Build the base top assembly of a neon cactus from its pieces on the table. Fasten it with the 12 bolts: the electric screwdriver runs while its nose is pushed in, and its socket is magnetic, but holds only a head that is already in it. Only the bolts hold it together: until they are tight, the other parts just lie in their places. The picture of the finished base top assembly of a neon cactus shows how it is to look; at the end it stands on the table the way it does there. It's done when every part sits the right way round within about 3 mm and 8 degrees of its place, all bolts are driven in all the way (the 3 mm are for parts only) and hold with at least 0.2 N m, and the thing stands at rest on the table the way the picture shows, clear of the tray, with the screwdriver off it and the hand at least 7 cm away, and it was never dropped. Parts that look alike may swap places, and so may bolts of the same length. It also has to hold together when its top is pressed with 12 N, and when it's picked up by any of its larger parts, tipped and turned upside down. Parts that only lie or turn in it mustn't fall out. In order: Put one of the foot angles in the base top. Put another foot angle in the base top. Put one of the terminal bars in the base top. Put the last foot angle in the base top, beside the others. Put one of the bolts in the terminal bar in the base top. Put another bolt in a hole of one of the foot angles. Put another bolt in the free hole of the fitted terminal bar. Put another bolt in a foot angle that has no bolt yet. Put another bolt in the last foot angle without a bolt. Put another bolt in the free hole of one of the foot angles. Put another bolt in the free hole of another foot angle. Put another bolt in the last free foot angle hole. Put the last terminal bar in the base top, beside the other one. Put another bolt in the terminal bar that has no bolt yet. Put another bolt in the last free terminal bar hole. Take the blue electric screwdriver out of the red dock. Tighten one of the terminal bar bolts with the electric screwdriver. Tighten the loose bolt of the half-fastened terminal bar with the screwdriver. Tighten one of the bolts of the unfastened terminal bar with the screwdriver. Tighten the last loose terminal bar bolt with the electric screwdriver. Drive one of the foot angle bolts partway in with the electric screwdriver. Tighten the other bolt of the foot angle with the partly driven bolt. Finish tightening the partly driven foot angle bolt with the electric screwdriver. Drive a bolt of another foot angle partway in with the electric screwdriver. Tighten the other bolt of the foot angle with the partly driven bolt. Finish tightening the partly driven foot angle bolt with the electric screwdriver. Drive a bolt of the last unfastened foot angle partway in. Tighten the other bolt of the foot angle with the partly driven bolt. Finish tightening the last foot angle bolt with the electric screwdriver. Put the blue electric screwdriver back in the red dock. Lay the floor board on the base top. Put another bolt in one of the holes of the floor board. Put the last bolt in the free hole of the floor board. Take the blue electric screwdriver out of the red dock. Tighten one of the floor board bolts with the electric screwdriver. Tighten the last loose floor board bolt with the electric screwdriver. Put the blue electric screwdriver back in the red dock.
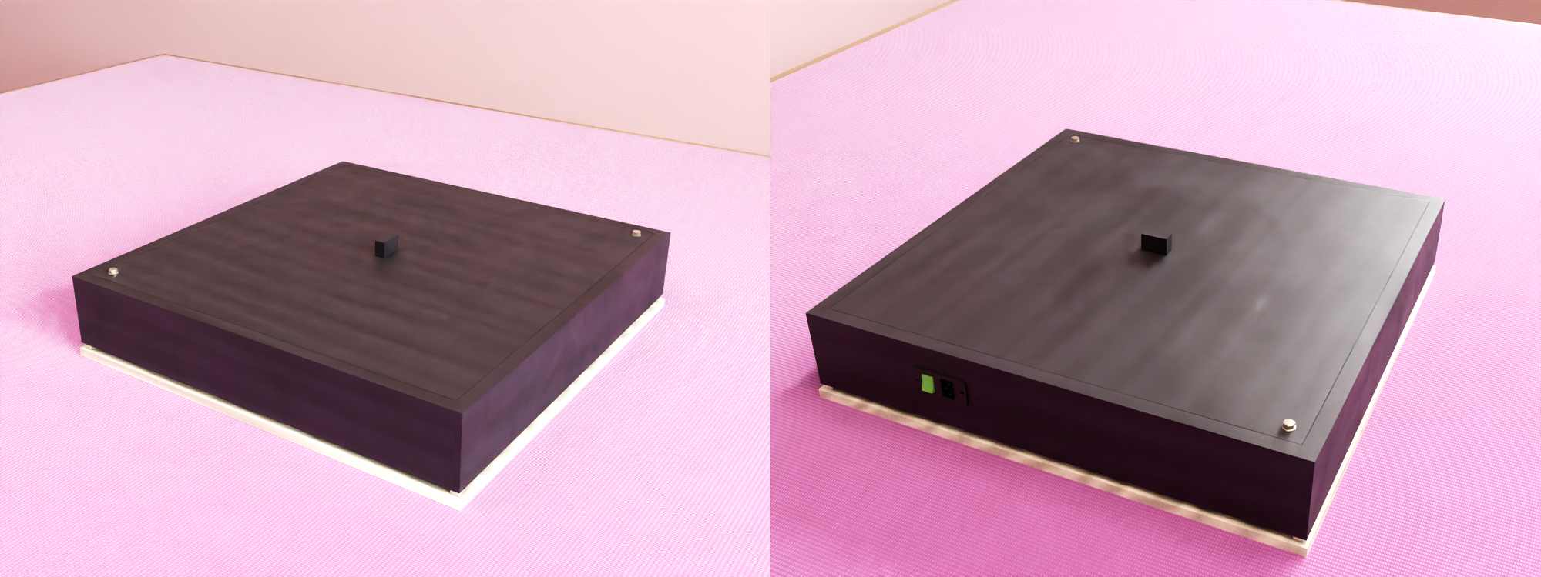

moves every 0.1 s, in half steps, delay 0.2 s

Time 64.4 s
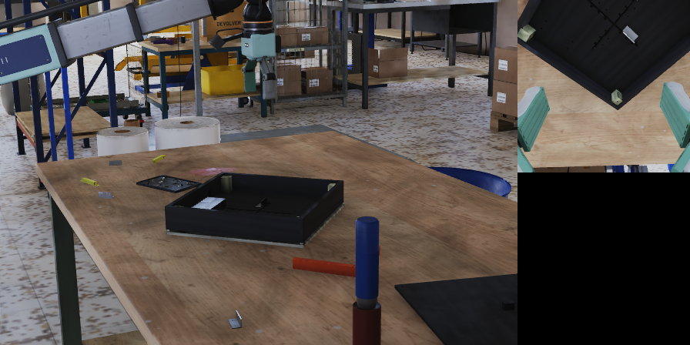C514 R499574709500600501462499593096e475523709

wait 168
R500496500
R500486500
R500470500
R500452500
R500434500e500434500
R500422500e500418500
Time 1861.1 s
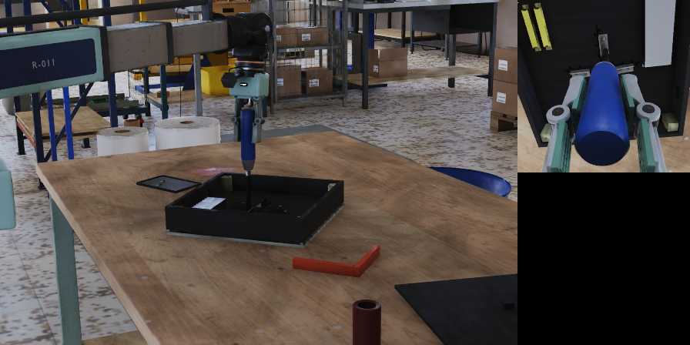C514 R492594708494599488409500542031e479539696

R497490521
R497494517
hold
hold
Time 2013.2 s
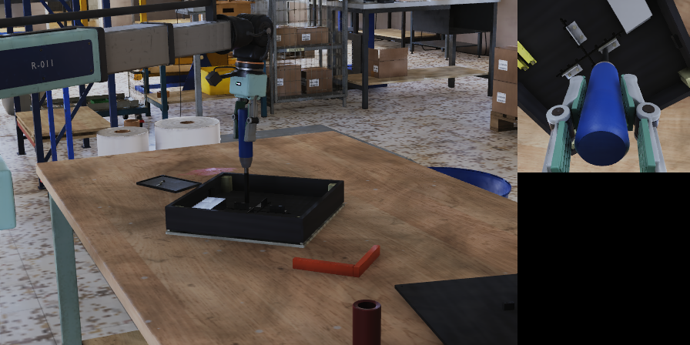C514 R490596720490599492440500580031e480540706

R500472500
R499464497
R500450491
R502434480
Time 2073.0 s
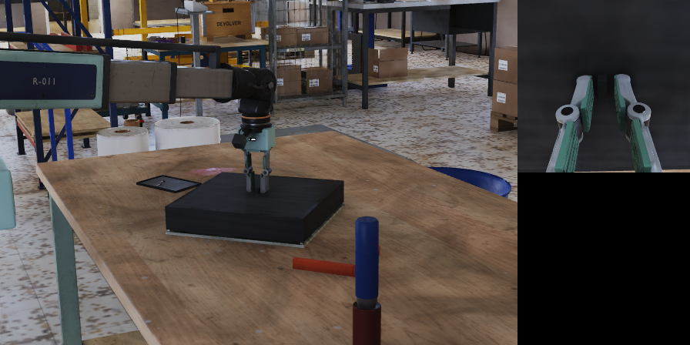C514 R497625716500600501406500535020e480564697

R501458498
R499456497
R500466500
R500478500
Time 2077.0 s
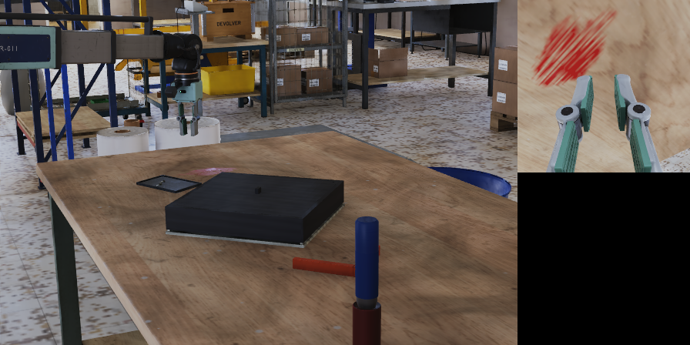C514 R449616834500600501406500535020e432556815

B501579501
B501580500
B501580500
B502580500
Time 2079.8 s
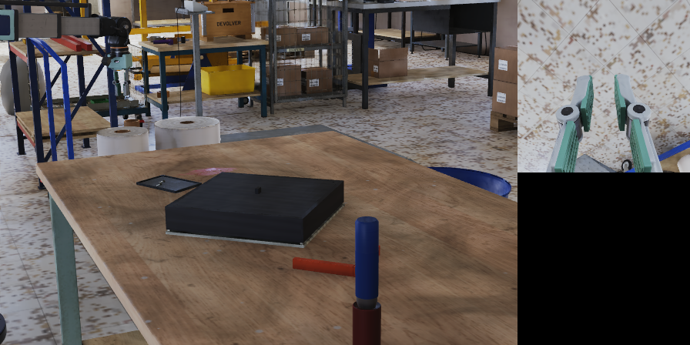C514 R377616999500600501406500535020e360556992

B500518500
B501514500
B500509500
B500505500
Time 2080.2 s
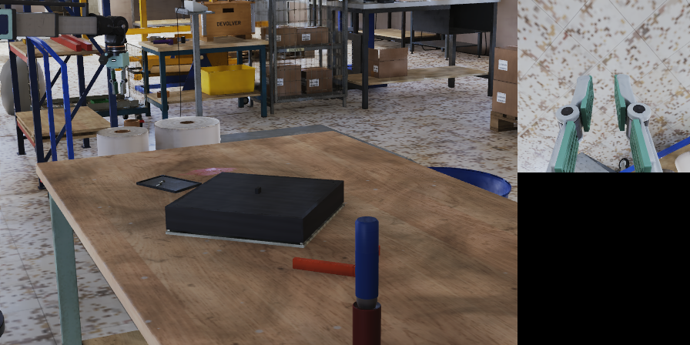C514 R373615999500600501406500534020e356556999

hold
hold
hold
hold
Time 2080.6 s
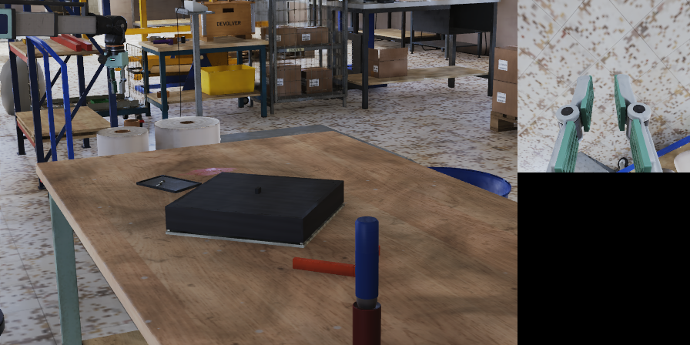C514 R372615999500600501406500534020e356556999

hold
hold
hold
hold
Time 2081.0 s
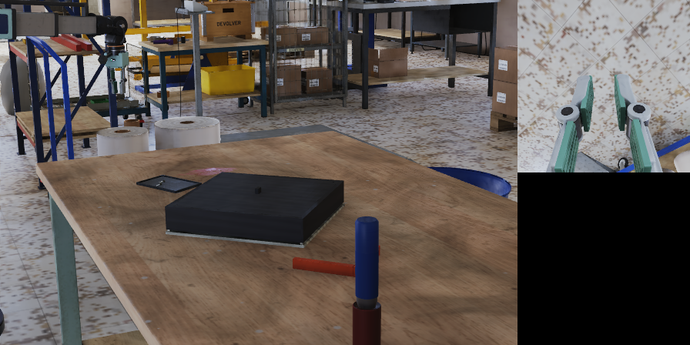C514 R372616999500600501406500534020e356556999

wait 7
R500498500
R500492500
R500484500
R502474497
R504472484497500501500
R512474459495502502500
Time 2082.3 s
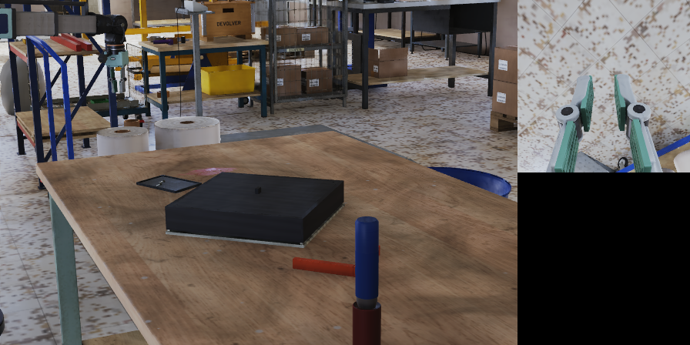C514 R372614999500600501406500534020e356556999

R517480429491504504503
R526486397485506506500
R531492377484508507497
R535496366482508508500
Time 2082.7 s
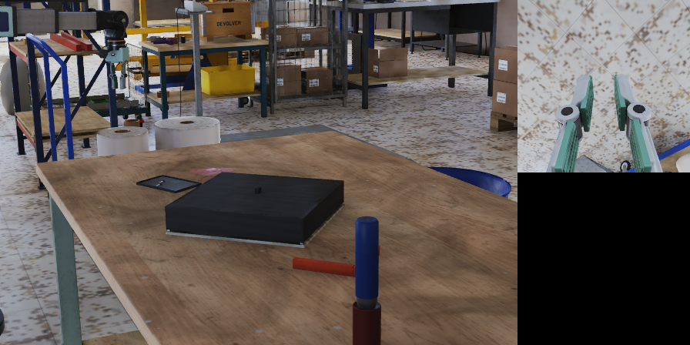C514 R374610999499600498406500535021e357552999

R535498361482508508493
R538498360480508507500
R541500358480508507500
R543502359479508509500
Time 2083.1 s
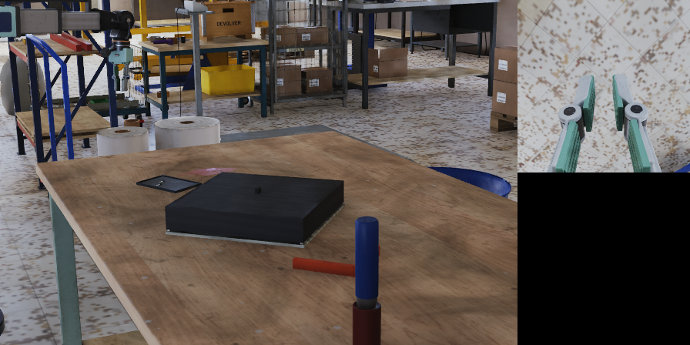C514 R379610996495599490408499539016e363552987

R542502361481508510500
R541502362481508510500
R539502361482508508497
R539502359482508508500
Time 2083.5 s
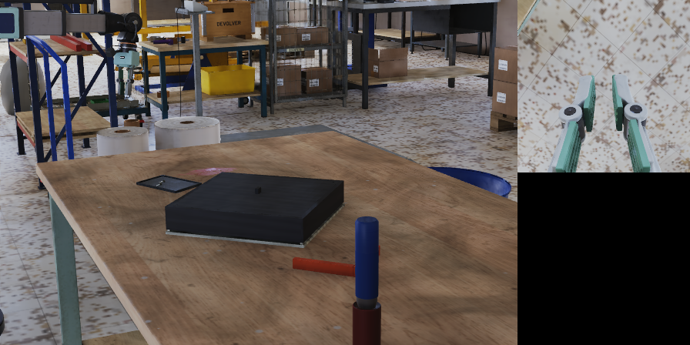C514 R385610977490598481410499543016e370553973

R540502357482508508496
R540500360481508510500
R540500360481508510500
R540502360481508510500
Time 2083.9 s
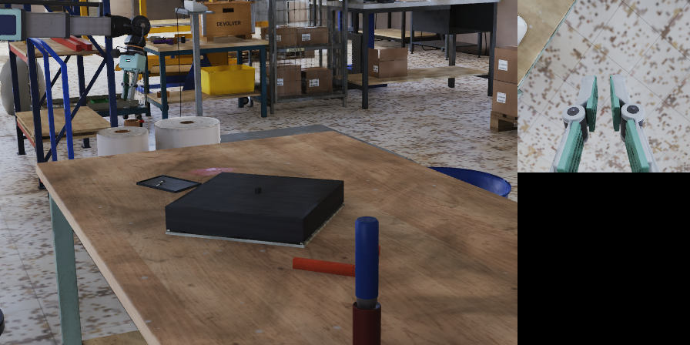C514 R391610955485595473412499547012e378554959

R539504359481508510500
R539506359482508511503
R538506360482506511503
R536508359482506511503
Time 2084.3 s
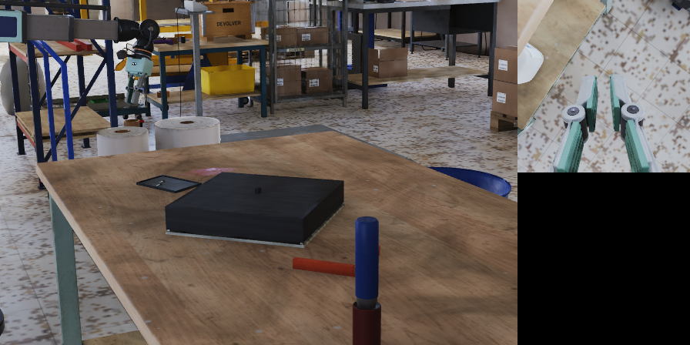C514 R397610934479591465414499551012e386556944

R536510359481508510497
R536510359482508511500
R538512360481508512500
R537510362481508512500
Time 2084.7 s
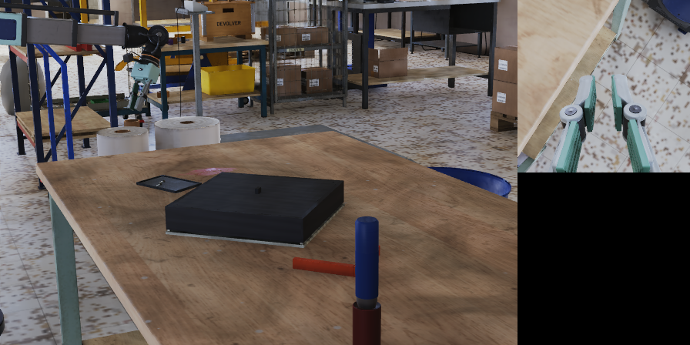C514 R403612910471585457416499554015e395560929

R538510363481508512500
R540510364482508511500
R541510362482508511500
R541512362482506511500
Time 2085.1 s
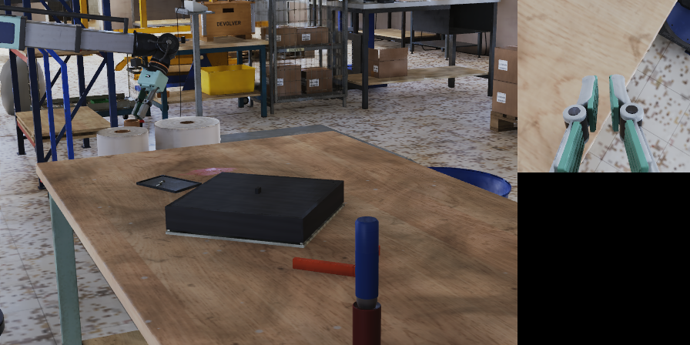C514 R409614888464579451419499558011e404565914

R539514361484506512500
R538516360483506513500
R536516359483508513500
R536516359483508513500
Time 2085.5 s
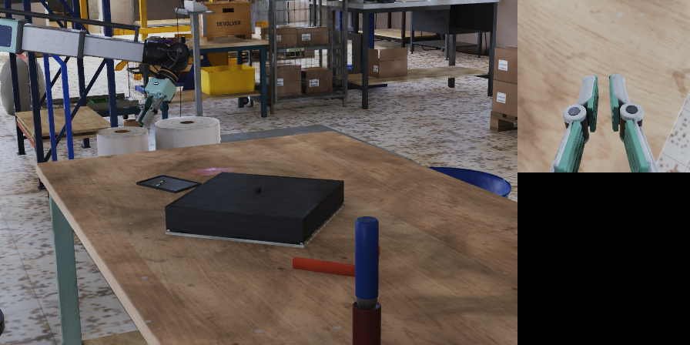C514 R415615867457572446421499561011e414570899

R538516360484508512500
R537518362484508512500
R537518362484508512500
R536518364483506513500
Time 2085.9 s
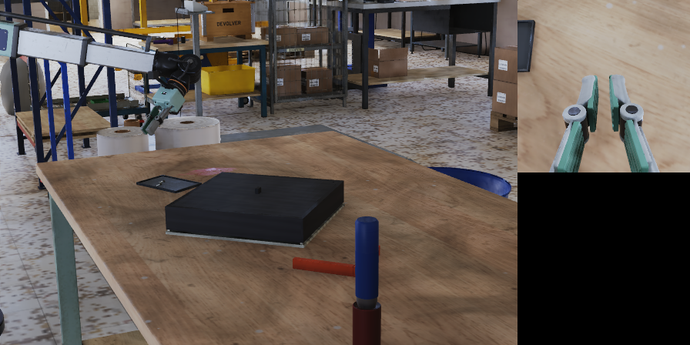C514 R421618846450564442424499565011e424576882

R536520364483506513500
R536524364485506514500
R536530364486508513500
R537536365486508513500
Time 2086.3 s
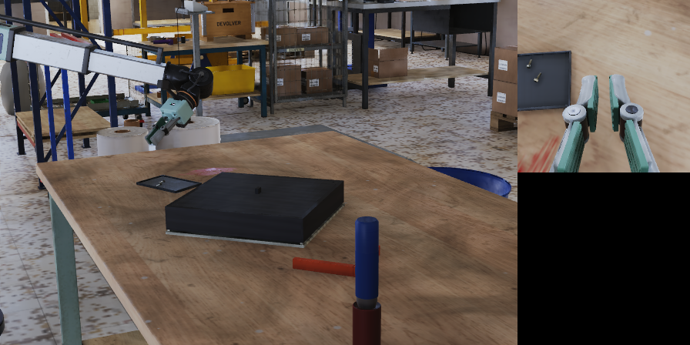C514 R426621825443556439427499568011e433583865

R538540372486506513500
R536544385487506511500
R530548407490504510500
R521546431
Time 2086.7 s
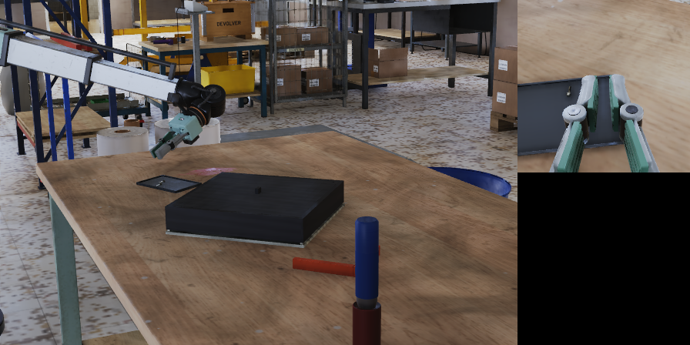C514 R432626805437547438430499571011e443592847

R513540457495502504500
R506532478
R503526490
R502518497
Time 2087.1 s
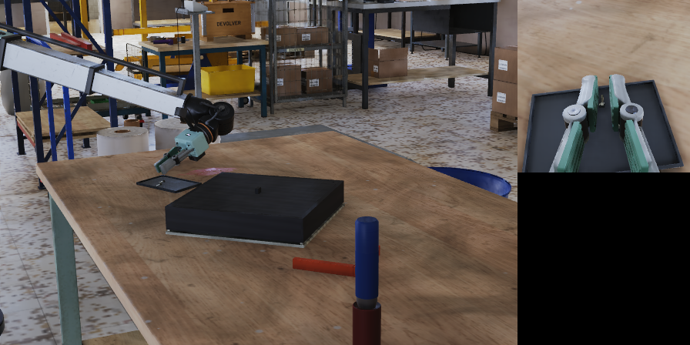C514 R435633794434542438431499573011e449601836

R501512498
R500506500
hold
hold
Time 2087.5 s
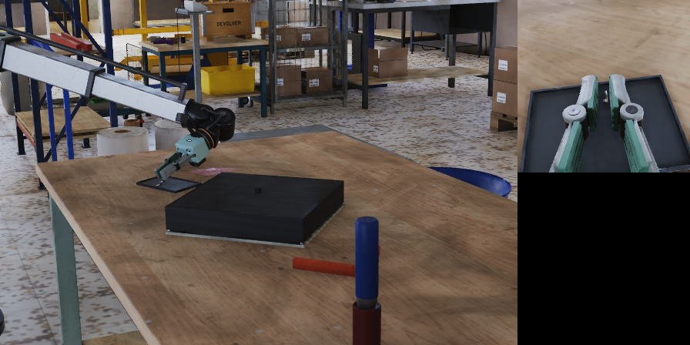C514 R436636793434542438431500573011e450605835

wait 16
R500502500
R498506499
R497510498
R497514498
R497516498
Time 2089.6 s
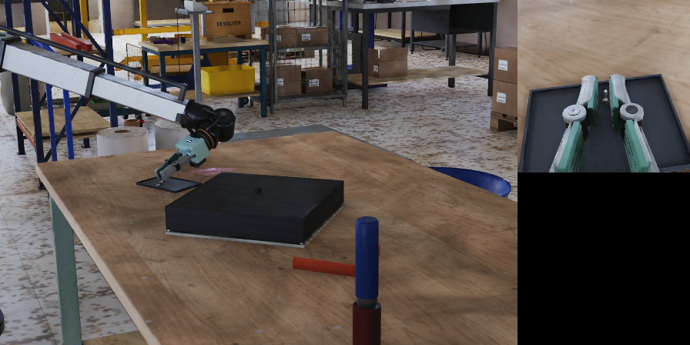C514 R436636793434542438431500573011e450605835

R497516498
R498516499
hold
R499508502
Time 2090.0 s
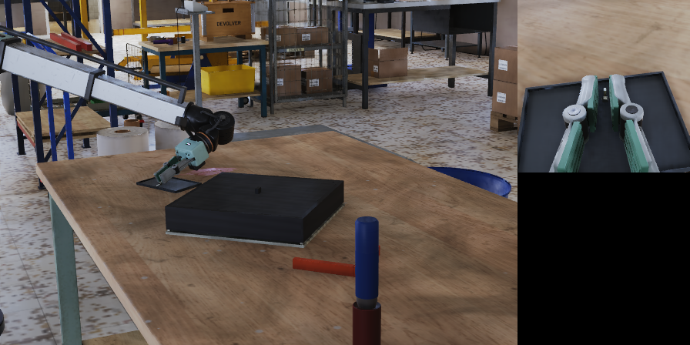C514 R435638793434542438431500573011e449607834

hold
R500504500
hold
R500504500
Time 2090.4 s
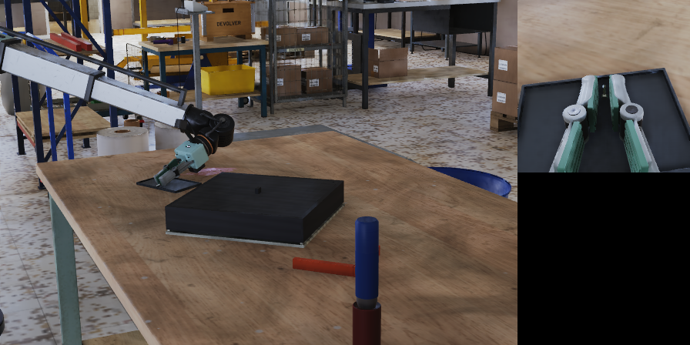C514 R435640793434542438431500573011e449609834

hold
R500500500
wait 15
R500500500500500500490
hold
hold
hold
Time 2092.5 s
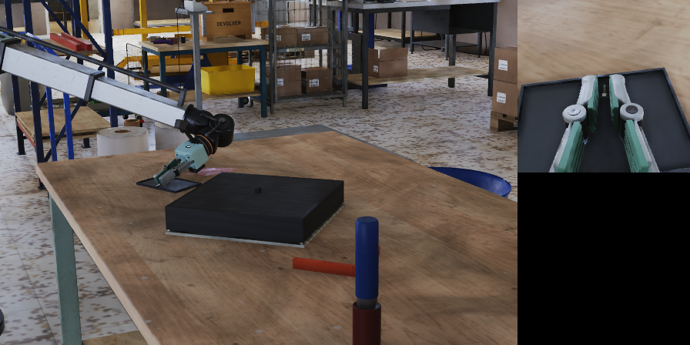C514 R435640793434542438431500573010e449609834

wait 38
R500498500
R500494500
R500486500
R500480500
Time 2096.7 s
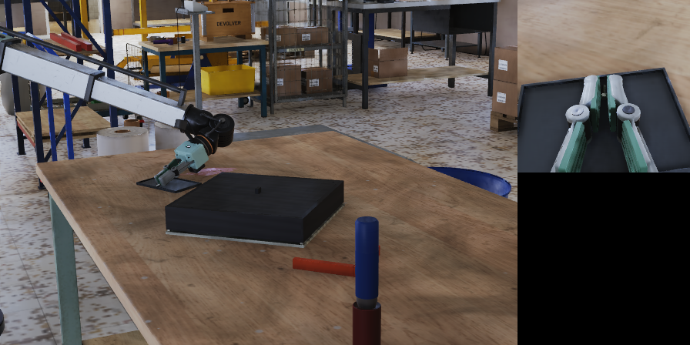C514 R435640793434542438431500573006e449609834

R500470500
R500460500
R499440502
R498418503
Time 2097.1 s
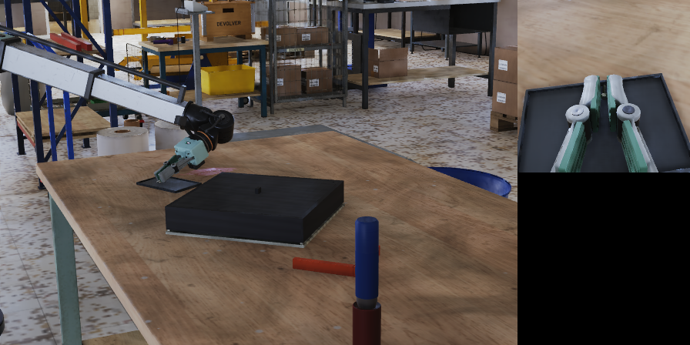C514 R435637793434542438431500573006e449606834

R498412503
R499422502
R500446500
hold
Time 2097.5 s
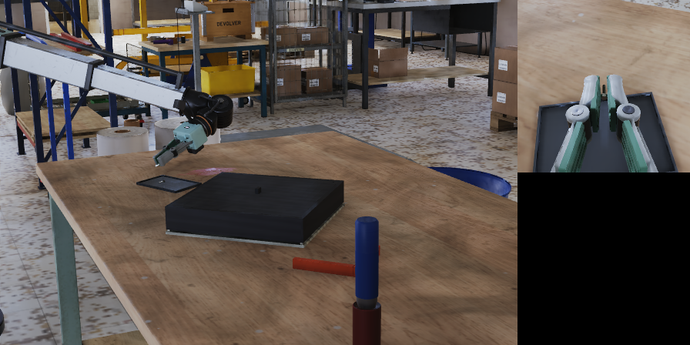C514 R435625793434542438431500573006e448597835

R500488500
hold
hold
hold
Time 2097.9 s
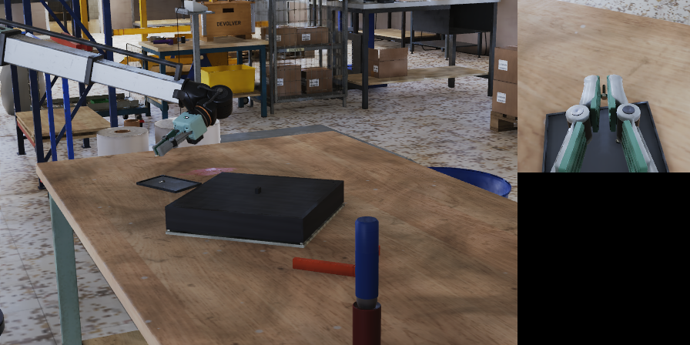C514 R435620793434542438431500573006e448591835

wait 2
B500495500
B499485500
B499473500
B499462500
B499453500
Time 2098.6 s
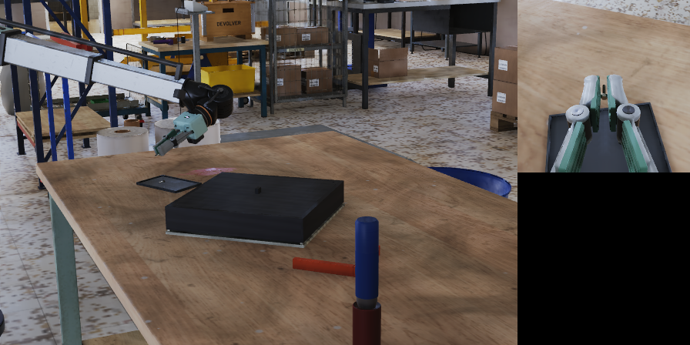C514 R435620791434542437431500572006e449591833

B499445500
B499439500
B498434501
B498431501
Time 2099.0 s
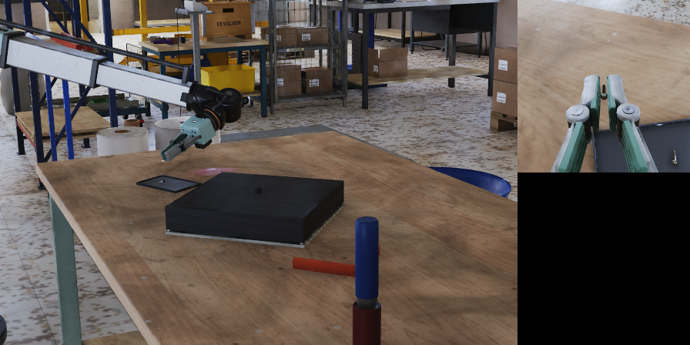C514 R442620774434542438431500573006e456591816

B499430500
B499431500
B498434500
B498438501
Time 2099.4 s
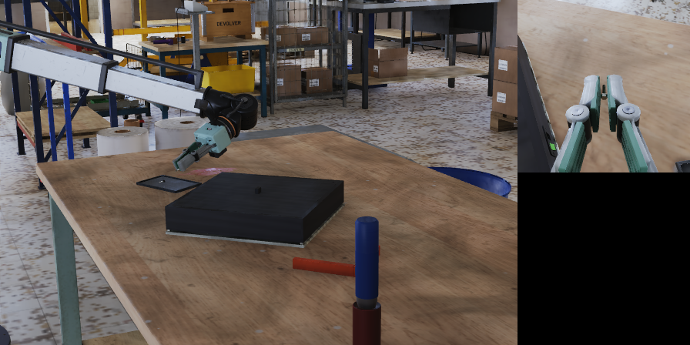C514 R453620748434542438431500572006e467591790

B499444500
B499451500
B499460500
B499470500
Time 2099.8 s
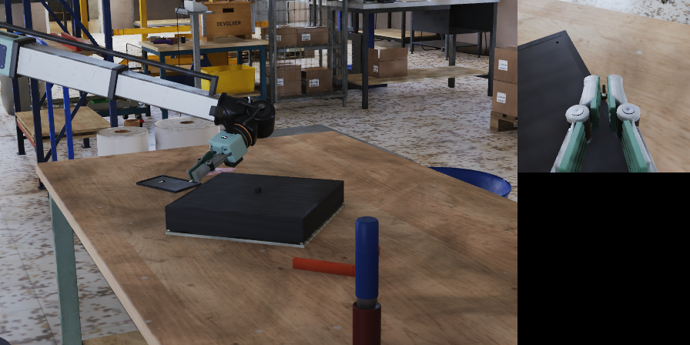C514 R463620724434542438431499572006e477591766

B499481500
hold
hold
hold
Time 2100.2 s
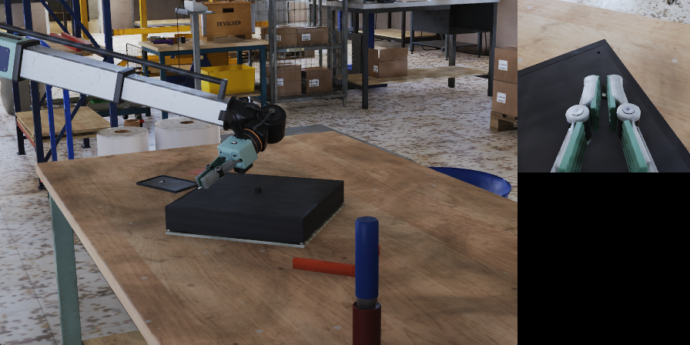C514 R468620711434542438431499573006e482591753

hold
hold
hold
hold
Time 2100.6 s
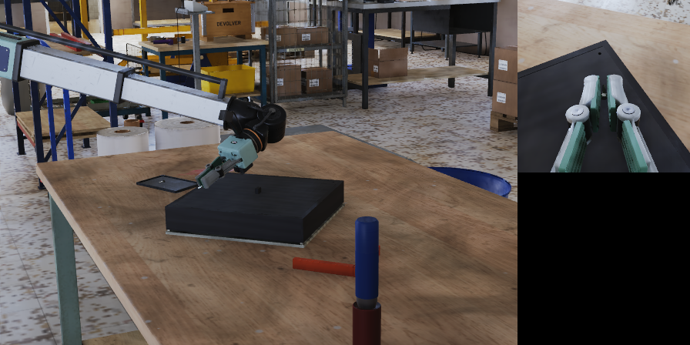C514 R468620711434542437431500572006e482591753

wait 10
R500496500
R500490500
R502484501502500497500
R506484501506502494500
R512486502510504490500
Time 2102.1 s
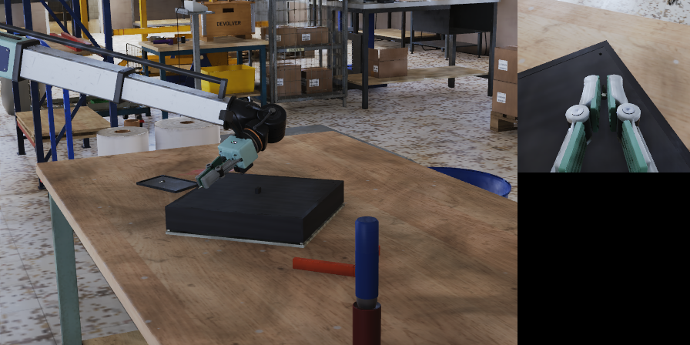C514 R468620711434542438431500572006e482591753

R519490504516506484500
R527492506520508477500
R533492507526510471500
R539492508528512467500
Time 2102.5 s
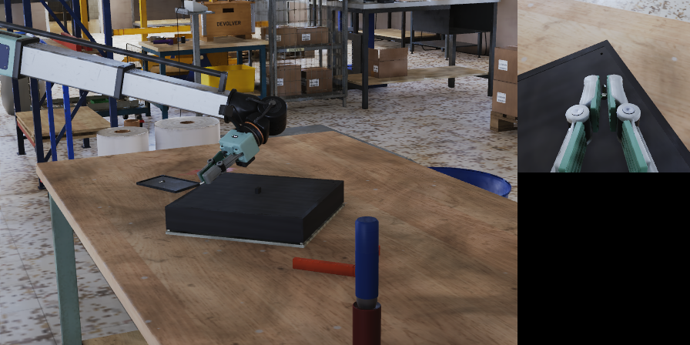C514 R470618711435547440432500573006e482586752

R541494509531514465500
R542496510530514464500
R544496511531514462500
R544498511529514461500
